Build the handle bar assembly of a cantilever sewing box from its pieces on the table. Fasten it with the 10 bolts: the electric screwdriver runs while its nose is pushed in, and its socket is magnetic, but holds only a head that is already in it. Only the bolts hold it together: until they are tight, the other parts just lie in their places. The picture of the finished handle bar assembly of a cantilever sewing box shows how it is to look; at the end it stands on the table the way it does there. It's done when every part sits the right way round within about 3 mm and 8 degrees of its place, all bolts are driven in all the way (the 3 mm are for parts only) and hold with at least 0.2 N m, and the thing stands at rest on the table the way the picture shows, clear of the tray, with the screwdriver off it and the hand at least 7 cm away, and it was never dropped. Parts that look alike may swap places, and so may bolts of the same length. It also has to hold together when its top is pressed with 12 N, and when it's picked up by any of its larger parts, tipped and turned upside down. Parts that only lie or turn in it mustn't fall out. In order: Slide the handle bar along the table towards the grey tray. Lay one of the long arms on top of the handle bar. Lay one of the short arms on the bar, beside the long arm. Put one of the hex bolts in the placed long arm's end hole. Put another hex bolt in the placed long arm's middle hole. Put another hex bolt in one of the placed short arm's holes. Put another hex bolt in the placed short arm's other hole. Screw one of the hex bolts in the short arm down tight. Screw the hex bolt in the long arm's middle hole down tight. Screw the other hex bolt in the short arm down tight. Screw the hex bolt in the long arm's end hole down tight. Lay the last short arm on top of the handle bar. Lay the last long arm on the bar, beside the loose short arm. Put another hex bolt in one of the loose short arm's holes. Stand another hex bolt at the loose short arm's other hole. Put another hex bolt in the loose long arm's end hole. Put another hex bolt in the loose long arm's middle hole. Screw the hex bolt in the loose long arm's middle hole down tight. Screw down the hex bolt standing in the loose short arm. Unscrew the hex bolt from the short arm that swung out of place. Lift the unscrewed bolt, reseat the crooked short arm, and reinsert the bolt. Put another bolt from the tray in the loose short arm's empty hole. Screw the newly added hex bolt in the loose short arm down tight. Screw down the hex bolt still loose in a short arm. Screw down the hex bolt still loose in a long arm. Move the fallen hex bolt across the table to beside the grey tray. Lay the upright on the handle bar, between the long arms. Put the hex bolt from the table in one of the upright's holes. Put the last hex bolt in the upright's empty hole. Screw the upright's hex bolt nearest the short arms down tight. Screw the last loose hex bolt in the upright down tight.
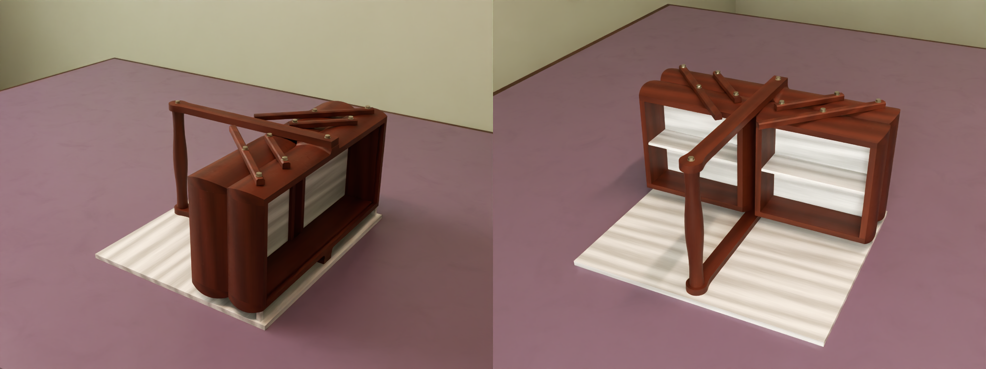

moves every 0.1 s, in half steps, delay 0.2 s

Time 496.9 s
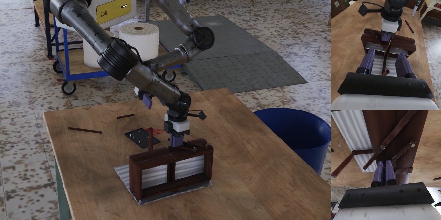C527 R519748660502600496553496416006e470647624 L500723697548537420414500449054e544686781

hold
hold
hold
hold
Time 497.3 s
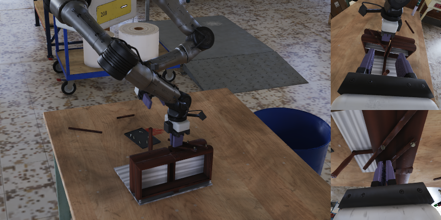C527 R519748660502600496553496416006e470647624 L500723697548537420414500449054e544686781

R499500502500512500500
R499500502500554500500
R499500502502596501500e486516495
R499500502502616501500
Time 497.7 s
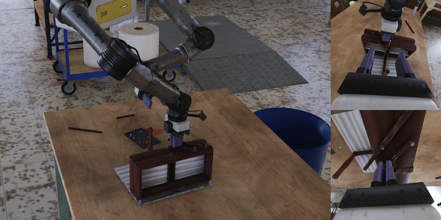C527 R519748660501600496529496404006e469648623 L500723697548537420414500449054e544686781

R499500502500620500500
R499500502500620500500
R499500502500620500500e481522497
R500500500501618498500
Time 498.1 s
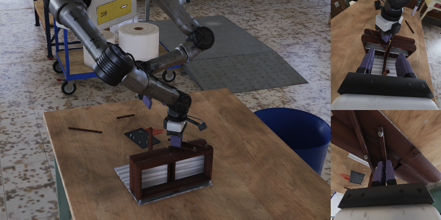C527 R518748661498600497453496412006e465653623 L500723697548537420414500449054e544686781

R500500500501618498500
R500500500502620501500e480524501
R500500500502620501500
R499500502500618500500
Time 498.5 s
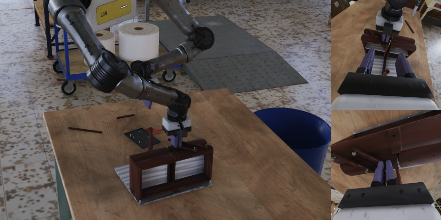C527 R517748662496600500402496481006e461658622 L500723697548537420414500449054e544686781

R500500503500618500500
R500500503500618500500e483526504
R502500501500618500500
R502500501500620500500
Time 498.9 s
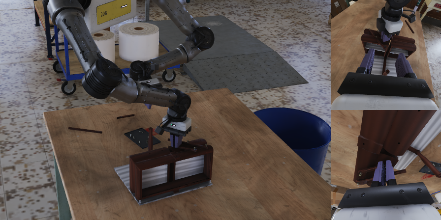C527 R519748664498600503431496572006e457664623 L500723697547537420414500449054e544686781

R502500501501620498500e481528510
R502500501501618498500
R502500501501618498500
R502500501500618500500e481528513
